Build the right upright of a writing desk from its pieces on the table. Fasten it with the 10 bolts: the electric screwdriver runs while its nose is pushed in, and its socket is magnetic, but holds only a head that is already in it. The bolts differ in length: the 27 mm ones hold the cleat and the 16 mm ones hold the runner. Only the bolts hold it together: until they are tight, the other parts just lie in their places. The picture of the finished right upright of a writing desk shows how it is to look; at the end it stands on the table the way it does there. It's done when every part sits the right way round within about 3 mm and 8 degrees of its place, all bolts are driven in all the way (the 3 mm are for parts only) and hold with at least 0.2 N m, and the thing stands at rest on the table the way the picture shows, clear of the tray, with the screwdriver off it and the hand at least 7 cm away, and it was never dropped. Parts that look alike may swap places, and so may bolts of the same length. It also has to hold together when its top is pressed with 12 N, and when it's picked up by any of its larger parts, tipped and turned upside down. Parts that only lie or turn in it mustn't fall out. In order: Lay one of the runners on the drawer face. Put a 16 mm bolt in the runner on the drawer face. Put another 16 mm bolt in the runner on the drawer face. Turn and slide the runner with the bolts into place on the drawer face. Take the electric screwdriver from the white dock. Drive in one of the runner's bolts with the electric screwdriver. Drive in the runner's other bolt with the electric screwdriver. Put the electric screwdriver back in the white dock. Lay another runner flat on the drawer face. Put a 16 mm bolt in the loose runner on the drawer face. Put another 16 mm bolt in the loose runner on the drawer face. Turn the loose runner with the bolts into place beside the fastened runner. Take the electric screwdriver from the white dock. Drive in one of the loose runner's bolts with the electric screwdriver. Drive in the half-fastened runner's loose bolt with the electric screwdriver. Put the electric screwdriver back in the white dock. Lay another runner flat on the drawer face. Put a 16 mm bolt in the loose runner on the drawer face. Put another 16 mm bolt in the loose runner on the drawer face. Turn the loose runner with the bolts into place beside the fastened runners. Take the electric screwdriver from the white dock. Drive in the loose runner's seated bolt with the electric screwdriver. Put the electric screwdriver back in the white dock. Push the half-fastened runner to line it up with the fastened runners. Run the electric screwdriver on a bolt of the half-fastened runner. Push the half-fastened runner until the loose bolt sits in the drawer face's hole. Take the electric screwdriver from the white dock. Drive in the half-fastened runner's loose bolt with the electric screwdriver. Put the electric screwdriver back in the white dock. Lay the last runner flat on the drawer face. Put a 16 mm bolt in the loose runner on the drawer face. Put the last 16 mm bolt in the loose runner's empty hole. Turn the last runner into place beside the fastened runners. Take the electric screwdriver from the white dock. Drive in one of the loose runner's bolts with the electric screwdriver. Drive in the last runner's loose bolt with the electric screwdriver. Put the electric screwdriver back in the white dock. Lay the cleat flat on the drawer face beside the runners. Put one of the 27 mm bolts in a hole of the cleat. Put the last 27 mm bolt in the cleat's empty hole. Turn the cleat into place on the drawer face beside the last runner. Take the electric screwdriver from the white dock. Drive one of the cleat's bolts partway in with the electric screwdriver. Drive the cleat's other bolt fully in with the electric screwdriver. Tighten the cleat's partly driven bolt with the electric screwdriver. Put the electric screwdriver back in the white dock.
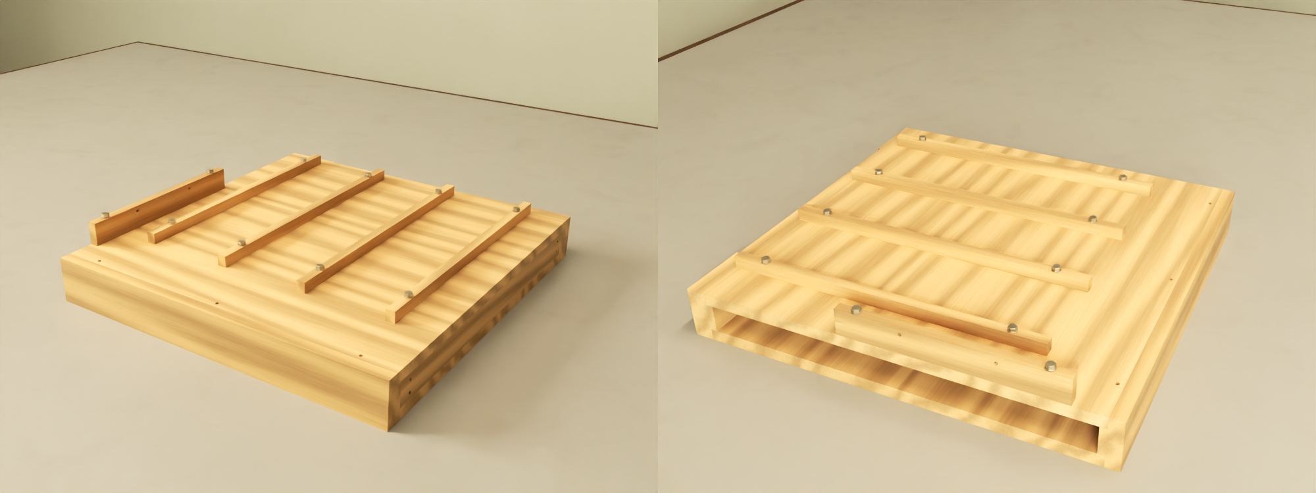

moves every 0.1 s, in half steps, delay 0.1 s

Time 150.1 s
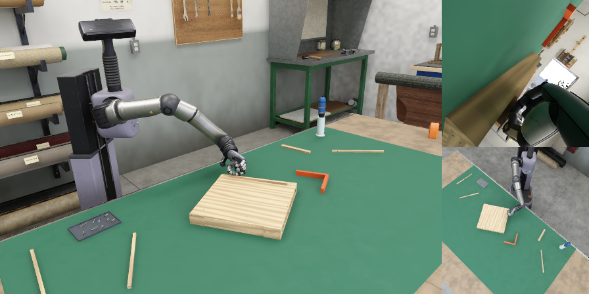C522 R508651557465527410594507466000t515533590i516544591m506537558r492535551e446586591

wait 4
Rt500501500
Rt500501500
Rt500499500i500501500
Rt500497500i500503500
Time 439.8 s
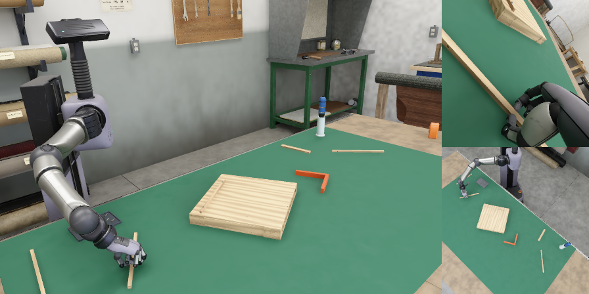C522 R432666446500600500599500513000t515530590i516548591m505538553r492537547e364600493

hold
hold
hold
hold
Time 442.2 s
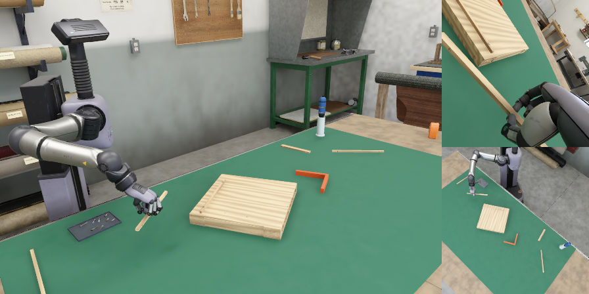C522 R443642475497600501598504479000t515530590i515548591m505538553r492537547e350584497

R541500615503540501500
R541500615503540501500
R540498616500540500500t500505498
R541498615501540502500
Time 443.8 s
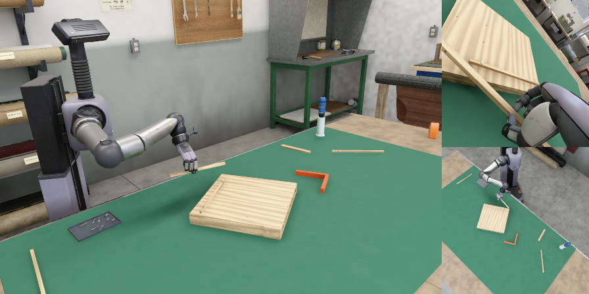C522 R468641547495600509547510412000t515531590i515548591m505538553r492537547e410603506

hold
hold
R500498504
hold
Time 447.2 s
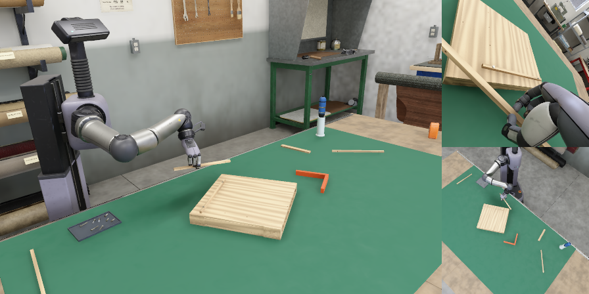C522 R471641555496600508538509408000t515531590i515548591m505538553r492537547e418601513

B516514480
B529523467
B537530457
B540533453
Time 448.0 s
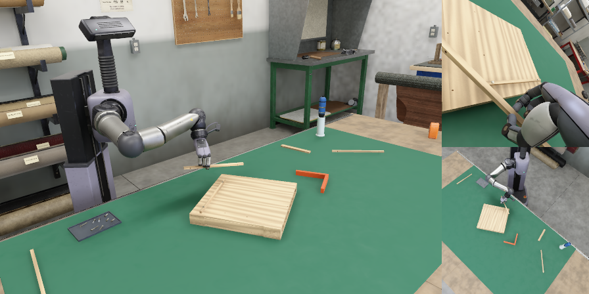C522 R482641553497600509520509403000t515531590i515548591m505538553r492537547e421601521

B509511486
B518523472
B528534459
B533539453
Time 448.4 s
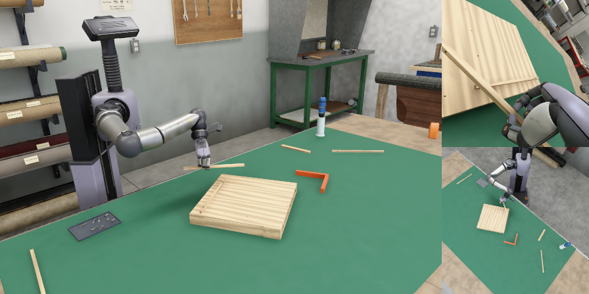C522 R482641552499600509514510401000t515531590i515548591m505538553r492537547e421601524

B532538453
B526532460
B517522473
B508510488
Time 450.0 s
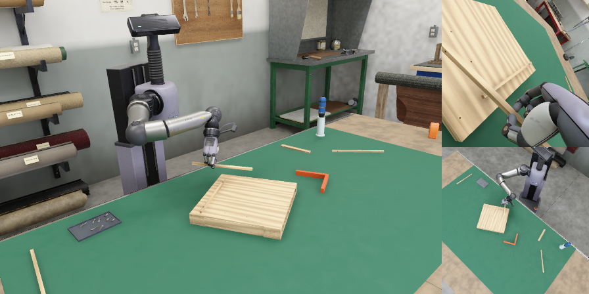C522 R489641556502600510478510403000t515531590i515548591m505538553r492537547e422601552

B516549453
B515546455
B511537464
B507523478
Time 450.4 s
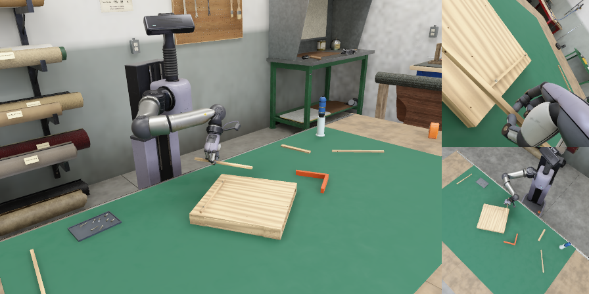C522 R490641563502600509465509407000t515531590i515548591m505538553r492537547e422601566

hold
hold
hold
hold
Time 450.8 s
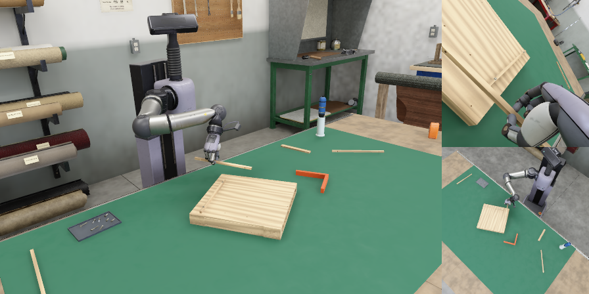C522 R490641563503600509463509408000t515531590i515548591m505538553r492537547e422601571

hold
hold
hold
hold
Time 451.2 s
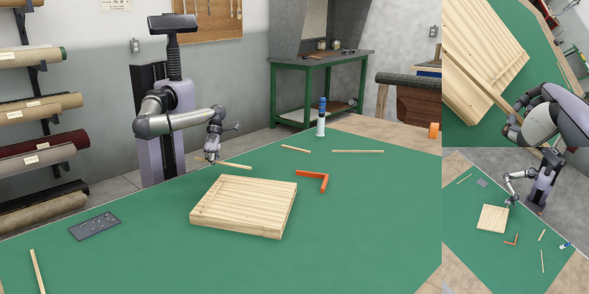C522 R490641563503600509463509408000t515531590i515548591m505538553r492537547e422601571

hold
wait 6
R501508503
R502532505505500498500e494496500
R504552508513500494500e489492500
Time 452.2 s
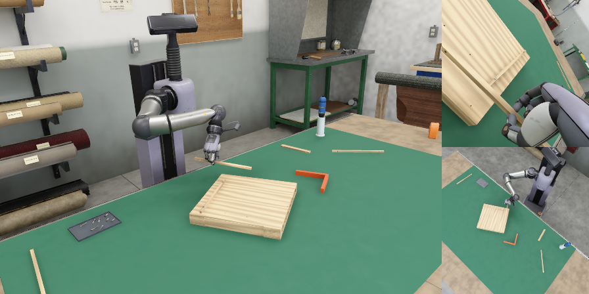C522 R490642563503600509463509408000t515531590i515548591m505538553r492537547e422602571

R502556505525500490500
R501550503535500485500
R498536499542500483500i501495497
R498522499547500481500
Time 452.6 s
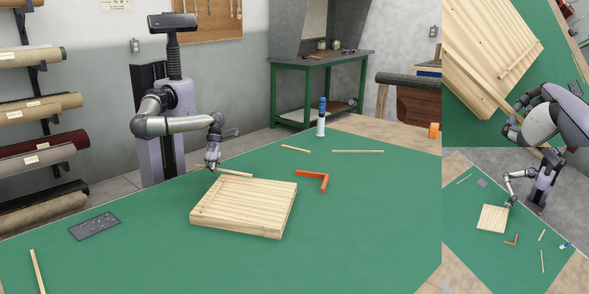C522 R491650564508597522464524410000t515531590i515548591m505538553r492537547e420601571

R499510497547500481500
R499506497550500480500
R501504498550500480500
R501504498550500480500
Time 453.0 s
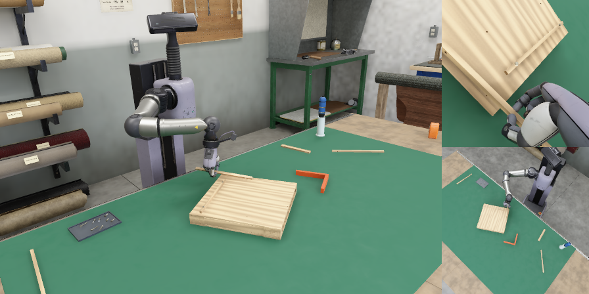C522 R491652565517587547468550420000t515531590i515548591m505538553r492537547e415601571

R501502498549500482500
R499502497549500482500
R497502497549500482500
R497504497548502479500
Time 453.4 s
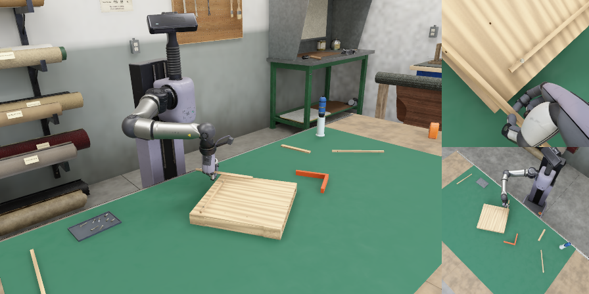C522 R491653565525569568474573437000t515531590i515548591m505538553r492537547e412601572

R498504499548502479500
R500504500548500479500e504522501
R500502500549500482500
R499502502549500482500
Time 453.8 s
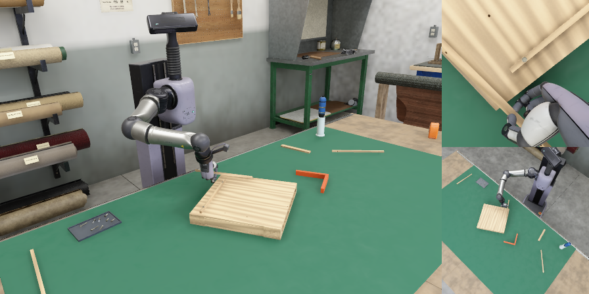C522 R491653565531545584482589458000t515531590i515548591m505538553r492537547e412603572

R500502500545500482500
R499502502538500484500
R499502502525500490500
hold
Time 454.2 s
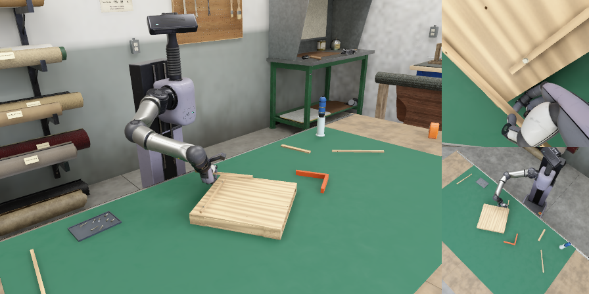C522 R491652565534521591491598481000t515531590i515548591m505538553r492537547e414607572

R501498503
hold
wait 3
Ri501495498
hold
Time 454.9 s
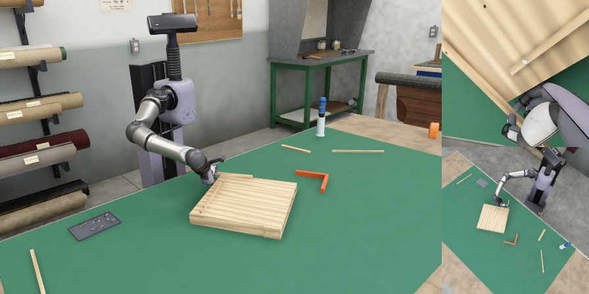C522 R491652565535517592492598485000t515531590i515548591m505538553r492537547e415608572

hold
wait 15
R499500502
R500504500
R500508500
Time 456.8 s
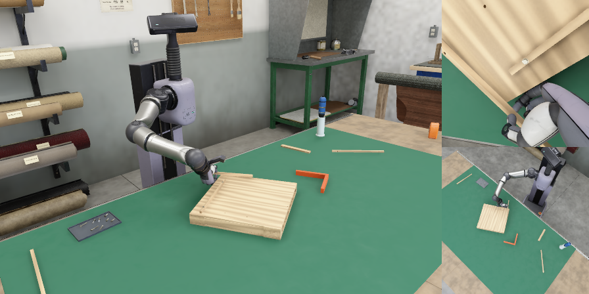C522 R491652565535517592492598484000t515531590i516548591m505538553r492537547e415608572

R500508500
R500508500
hold
hold
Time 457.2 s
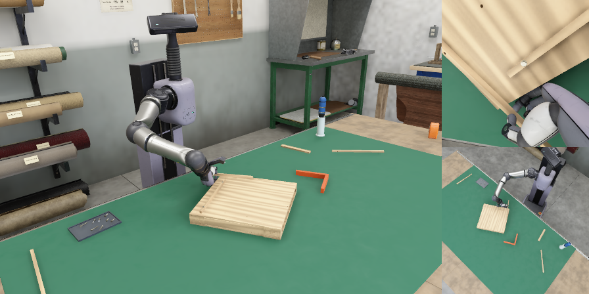C522 R491654565535517592492598485000t515531590i516548591m505538553r492537547e415608572

hold
hold
hold
hold
hold
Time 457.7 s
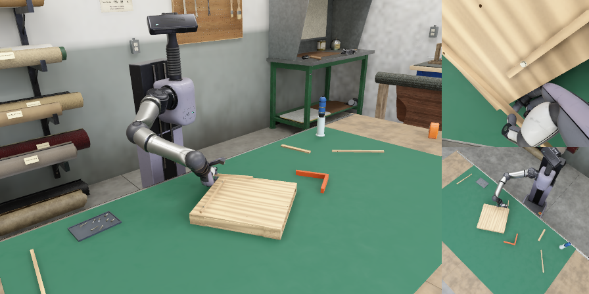C522 R491654565535517592492598484000t515531590i516548591m505538553r492537547e416608572

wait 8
Rt500504498
Ri500496498
Rt500503499i500497499
Rm500500501r500499501
Rt500502499i500498499
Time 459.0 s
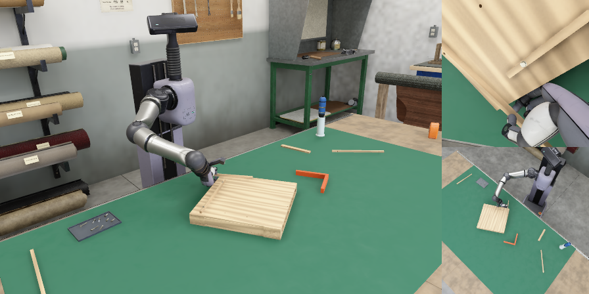C522 R491654565535517592492598484000t514531590i515548591m505538553r492537547e416608572

Rt500501499i500499499r500500501
Rt500499500i500500499m500500499r500501499
Rt500498500i500502500m500500499
Rt500497500i499503500
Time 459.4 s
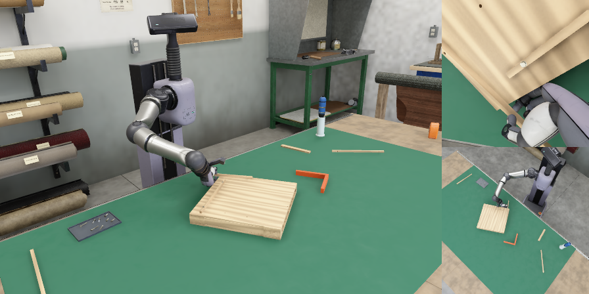C522 R491654565535517592492598484001t514530590i515549591m505538554r492536548e416608572

Rt500496500i499504500
Rt500497500m500500501r500499501
Ri500502500m500499504r500499504
Rm500498506
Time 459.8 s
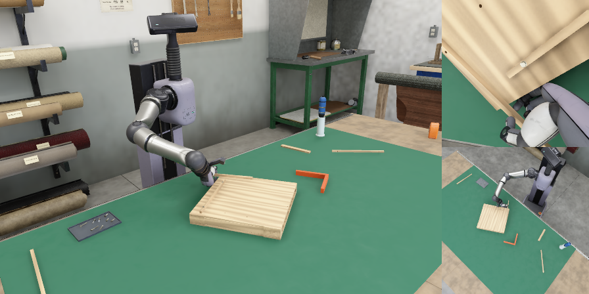C522 R491654565535517592492598484006t514526590i515552591m505538553r492537547e416608572

Ri500501500m500499506r500499504
Rm500500505r500499504
Rr500499504
Rm500500502r500499503
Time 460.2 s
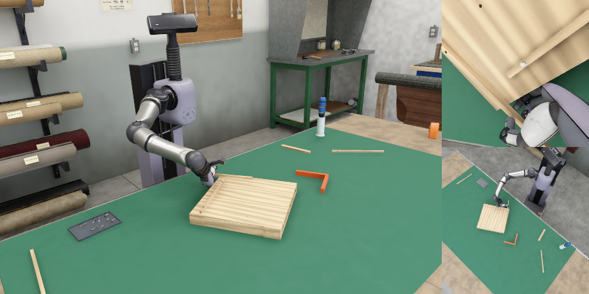C522 R491654565535517592492598484007t514525590i515554591m505536560r492535552e416608572

Rr500499502
Rm500500501
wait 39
Rt500499500
R501496503486498503500
R501496503467494509500i499501500
R500494500450492516500
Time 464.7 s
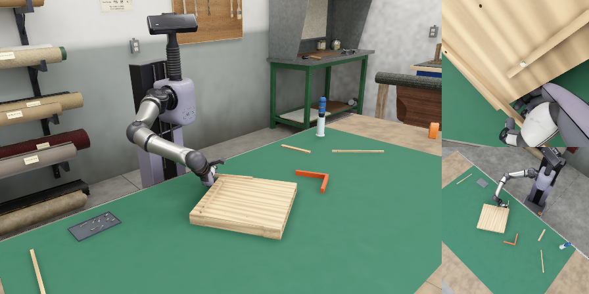C522 R491654565535519592492598483008t514525590i515554591m505536562r492534555e415608572

R502494501438490518500t500499500i500501500e484478498
R501494503433492520500
R501496503430492522500
R501494503430494522500
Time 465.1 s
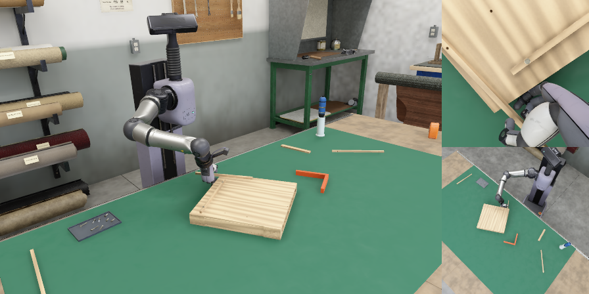C522 R490655565527548584485588455009t514524590i515555591m505536562r492534555e413604572

R501494503429496521500
R502492505429498521500
R502490505429500521500e516494497
R504486506429500519500
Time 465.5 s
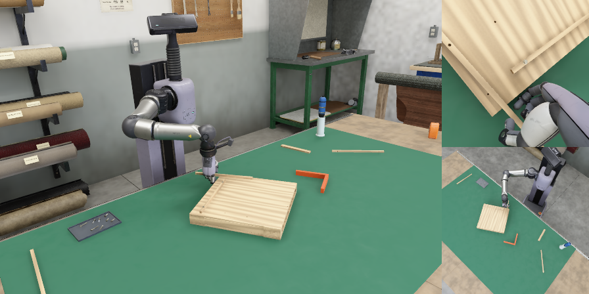C522 R490655564517578560477562425009t514524590i515555591m505536562r492534555e413601571

R505480504429500519500
R518466502434500518500
R533454497438500518500
R546446496450500514500
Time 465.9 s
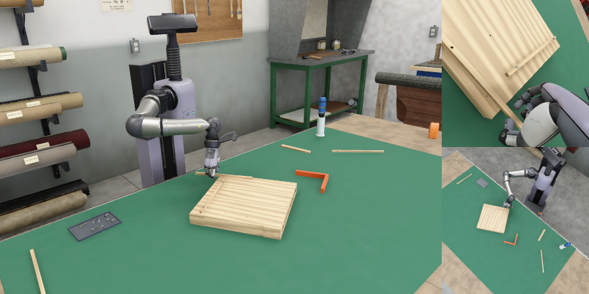C522 R490653564508596526472528408009t514524590i515555591m505536562r492534555e417601571

R550448492462500512500e570472500
R536462494476500506500
R522476497486500503500
hold
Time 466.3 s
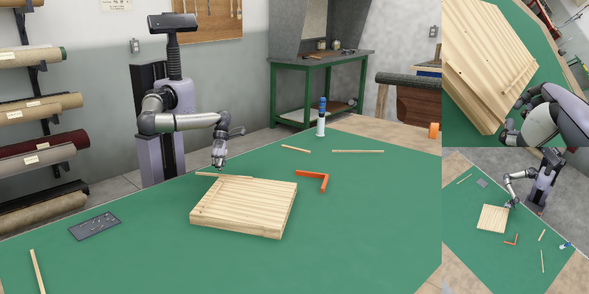C522 R497646561501600503471504404009t514524590i515555591m505536562r492534555e428597570

hold
hold
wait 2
R499500502
R502508501
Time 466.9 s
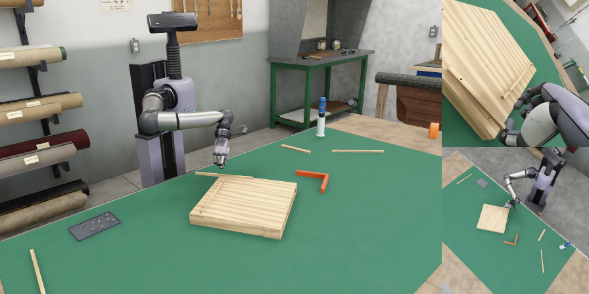C522 R498645561501600501471501404009t514524590i515555591m505536562r492534555e430596571

R502518501
R504528501i500499500
R502530501
R502524501
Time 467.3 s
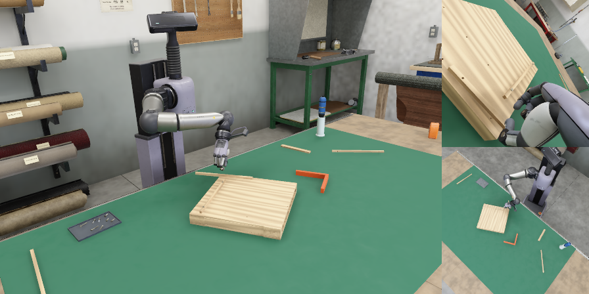C522 R499647561501600501471501404009t514524590i515555591m505536562r492534555e430597571

hold
hold
hold
hold
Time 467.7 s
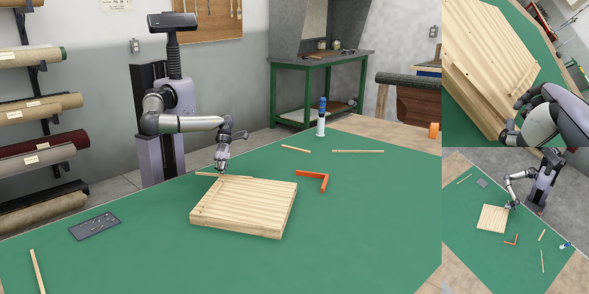C522 R499650561501600501471501404009t514524590i515554591m505536562r492534555e431598571

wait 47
R499500502
R497510501499502502500
R496520501499506502500
R496526501
R497526501
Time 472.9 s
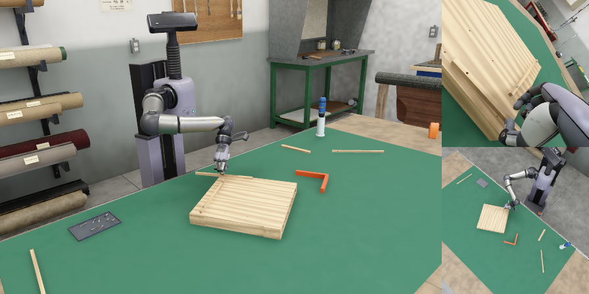C522 R498652561500600501470501405009t514524590i515554591m505536562r492534555e431598571

R499518502
R499510502
hold
hold
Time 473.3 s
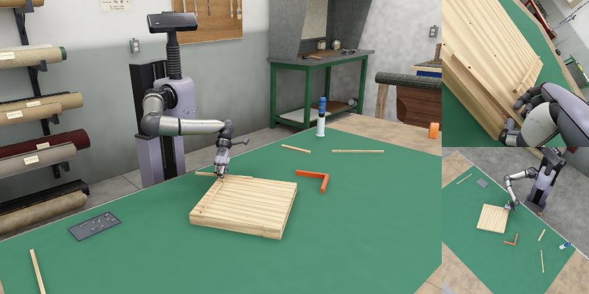C522 R498655561500600501469500405009t514524590i515554591m505536562r492534555e431600571

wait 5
R499500502
hold
R501502503
R501502503
Rt500501500i500499500
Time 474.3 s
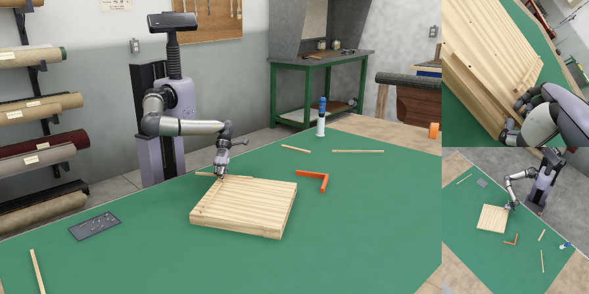C522 R498656561500600501469500405009t514524590i515554591m505536562r492534555e431600571

Rt501503499i501497499m500500499r500500499
Rt501505499i501495499m500500497r500500497
hold
Rt500503499i500497499m500500497
